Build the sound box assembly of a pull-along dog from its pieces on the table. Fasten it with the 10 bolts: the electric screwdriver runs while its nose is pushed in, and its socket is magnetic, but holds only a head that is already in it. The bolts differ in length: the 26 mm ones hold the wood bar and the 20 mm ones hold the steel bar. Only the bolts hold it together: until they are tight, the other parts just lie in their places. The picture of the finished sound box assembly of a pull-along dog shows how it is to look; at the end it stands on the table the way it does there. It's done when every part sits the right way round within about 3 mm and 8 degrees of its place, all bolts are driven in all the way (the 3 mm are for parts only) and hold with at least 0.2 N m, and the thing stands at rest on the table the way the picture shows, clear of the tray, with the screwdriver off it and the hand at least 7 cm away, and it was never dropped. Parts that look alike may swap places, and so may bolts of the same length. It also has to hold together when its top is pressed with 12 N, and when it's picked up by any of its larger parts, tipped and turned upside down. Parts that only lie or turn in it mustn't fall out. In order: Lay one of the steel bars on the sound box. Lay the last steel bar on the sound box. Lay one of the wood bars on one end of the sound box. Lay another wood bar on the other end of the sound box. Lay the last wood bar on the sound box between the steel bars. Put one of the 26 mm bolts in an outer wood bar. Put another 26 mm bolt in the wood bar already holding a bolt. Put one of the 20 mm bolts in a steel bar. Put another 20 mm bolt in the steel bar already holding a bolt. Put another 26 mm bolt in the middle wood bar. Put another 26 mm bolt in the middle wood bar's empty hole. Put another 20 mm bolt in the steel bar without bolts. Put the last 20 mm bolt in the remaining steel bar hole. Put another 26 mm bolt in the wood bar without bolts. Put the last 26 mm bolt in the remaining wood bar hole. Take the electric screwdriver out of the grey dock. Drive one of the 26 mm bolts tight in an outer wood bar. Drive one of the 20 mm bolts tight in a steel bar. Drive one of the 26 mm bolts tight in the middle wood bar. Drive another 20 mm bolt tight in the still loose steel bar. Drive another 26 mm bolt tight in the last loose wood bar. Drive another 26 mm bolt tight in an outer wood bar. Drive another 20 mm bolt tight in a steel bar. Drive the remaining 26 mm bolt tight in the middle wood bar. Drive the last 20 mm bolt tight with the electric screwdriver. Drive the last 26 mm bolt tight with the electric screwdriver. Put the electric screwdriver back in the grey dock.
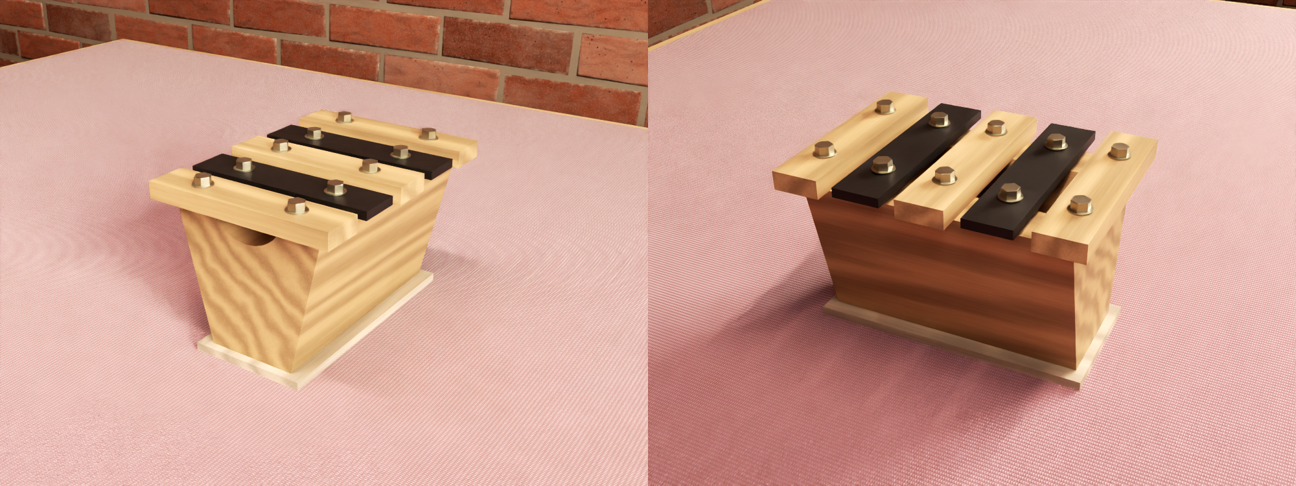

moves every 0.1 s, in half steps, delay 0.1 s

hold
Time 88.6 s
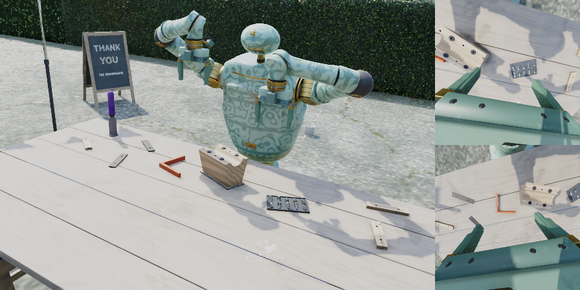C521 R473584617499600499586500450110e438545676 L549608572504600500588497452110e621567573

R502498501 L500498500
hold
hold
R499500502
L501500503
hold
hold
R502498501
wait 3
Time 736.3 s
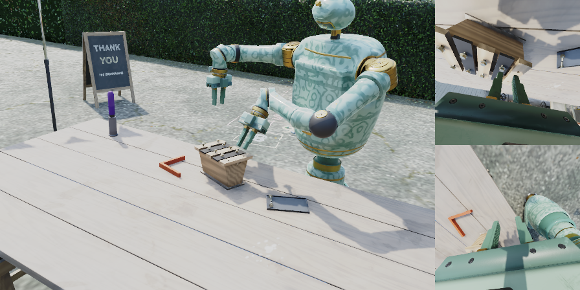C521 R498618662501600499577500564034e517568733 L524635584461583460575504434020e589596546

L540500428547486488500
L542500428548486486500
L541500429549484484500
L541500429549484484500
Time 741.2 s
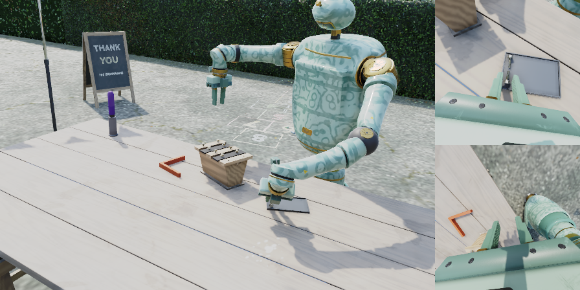C521 R498618662501600499577500564034e517568733 L550667539504575566599505489020e616603529

L502510501
L502510501
L502510501
L502510501
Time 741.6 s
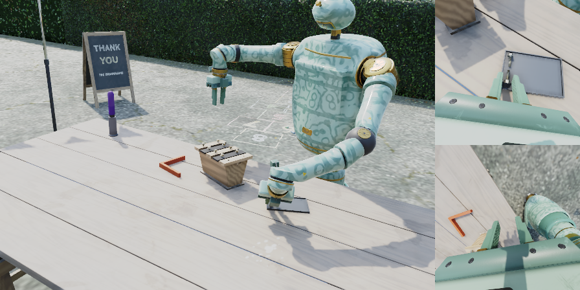C521 R498618662501600499577500564034e517568733 L551669539504575566599505488020e614603530

L500508500
hold
hold
L500502500500500500480
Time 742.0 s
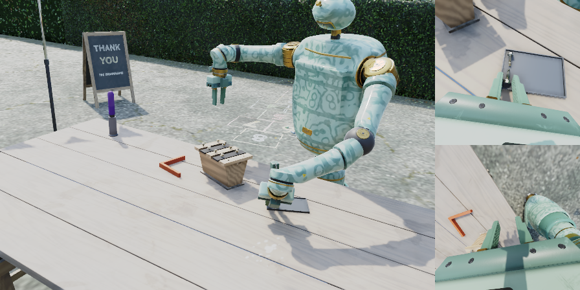C521 R498618662501600499577500564034e517568733 L551670539504575566599505488020e614604531

hold
hold
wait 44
L502500501
L502494501
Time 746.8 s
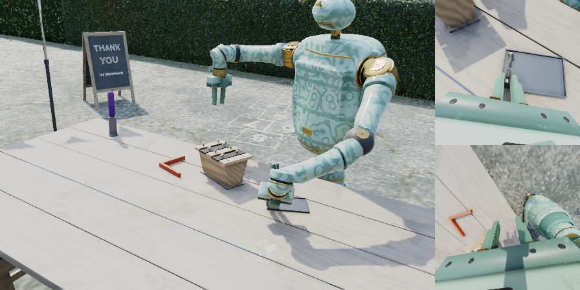C521 R498618662501600499577500564034e517568733 L550670539504575566599505488013e614604531

L500486500498500499500
L497470501495500501500
L495454504489500503500
L490438508479500504500
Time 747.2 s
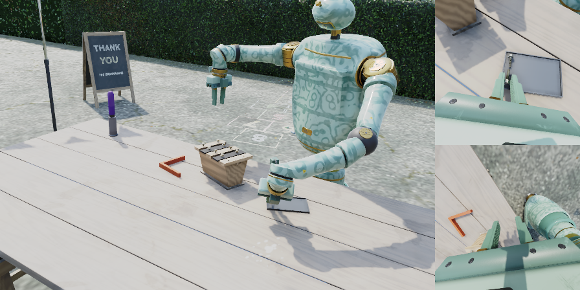C521 R498618662501600499577500564034e517568733 L550664539503578563599505488013e618602527

L487426511472502504500
L482416515462502506500
L478414515455502506500e503460479
L474414517451502508500
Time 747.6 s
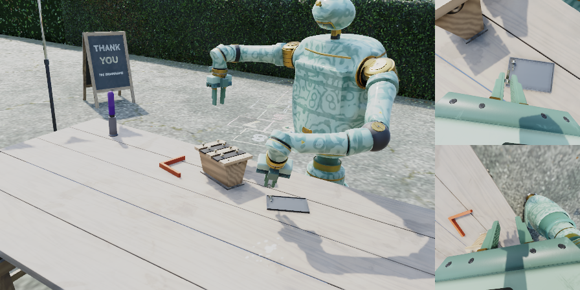C521 R498618662501600499577500564034e517568733 L546648542501592539599506486013e621594521

L470420520449502507500
L463430524449502507500
L454446531449502507500
L446464540449504507500
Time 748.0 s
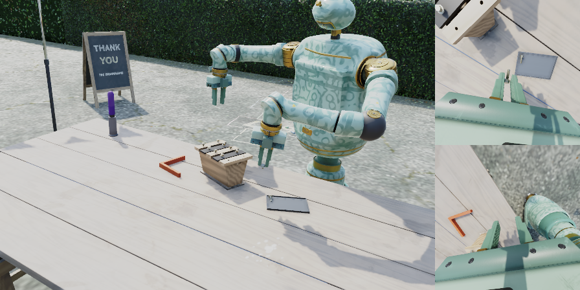C521 R498618662501600499577500564034e517568733 L539634546496600508598505483013e615587521

L441478549448502506500
L434488557448502506500
L431494559448502506500
L431496562450502506500e405488595
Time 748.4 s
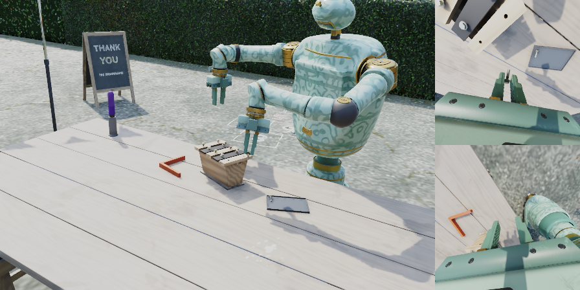C521 R498618662501600499577500564034e517568733 L524630557491594466598502479013e591579535

L439496557455502506500
L451504548463502504500
L465516535473502503500
L481522521483502502500
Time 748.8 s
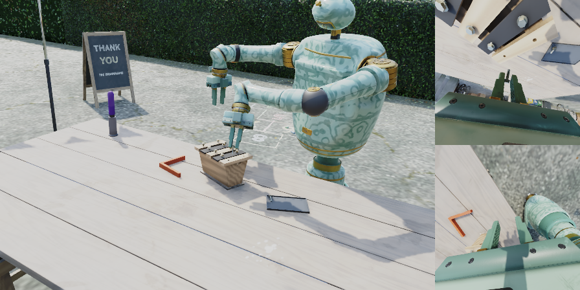C521 R498618662501600499577500564034e517568733 L513630567488580442598498478013e577579553

L491524511492502502500
L498520503497500501500
L500514500
hold
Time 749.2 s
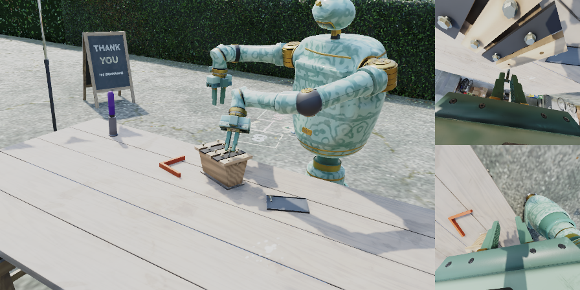C521 R498618662501600499577500564034e517568733 L512634569488578438598498478013e576581557

hold
hold
L501500498
hold
hold
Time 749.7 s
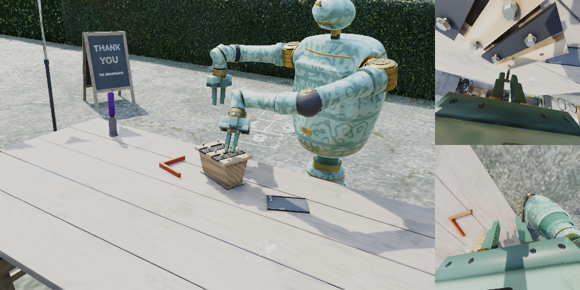C521 R498618662501600499577500564034e517568733 L512635568488578438598498478013e576581557

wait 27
L502502501501500503500
L502506501500500504500
L502508501500500504500
L501506503501500505500
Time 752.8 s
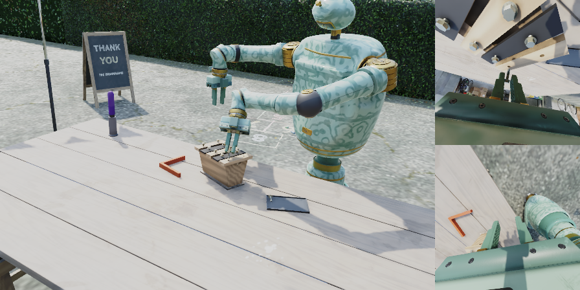C521 R498618662501600499577500564034e517568733 L512635568487578438598499478013e577582557

L501506503
L500504500
L501504498
hold
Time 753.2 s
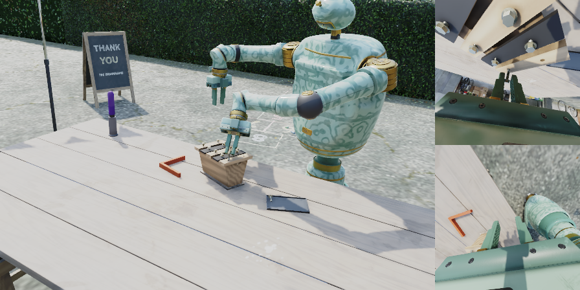C521 R498618662501600499577500564034e517568733 L512637569485578439598502478013e577583556

L503502499
L500504500
L500508500
L500500500
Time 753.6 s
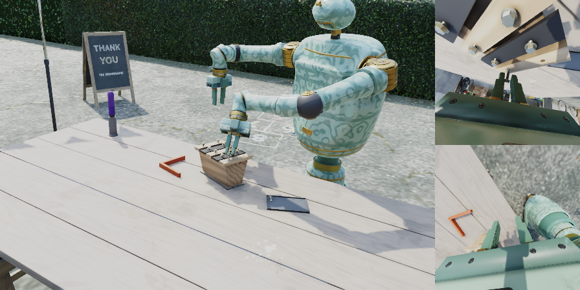C521 R499618662501600499577500564034e517568733 L512637569485577438598502478013e577583557

hold
hold
hold
hold
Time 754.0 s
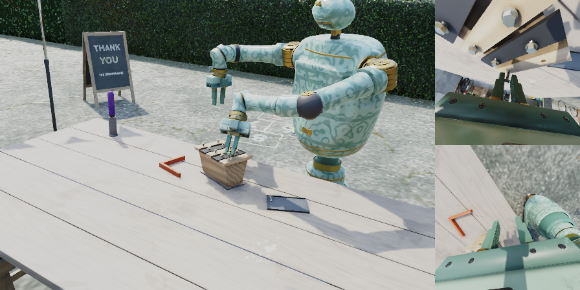C521 R498618662501600499577500564034e517568733 L512637568485578439598502478013e577583556

L502498501
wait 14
L501500498
hold
hold
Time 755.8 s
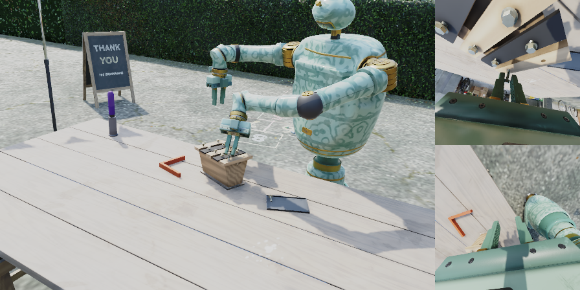C521 R498618662501600499577500564034e517568733 L512637568485578439598502478013e577583556

L502500501
hold
L501498503
L499498502
L500498500
hold
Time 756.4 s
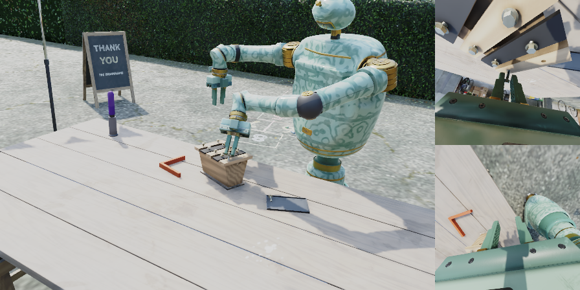C521 R498618662501600499577500564034e517568733 L512637568485578439598502478013e577583556

L502500497
L501502498
hold
L502502501
L502504501
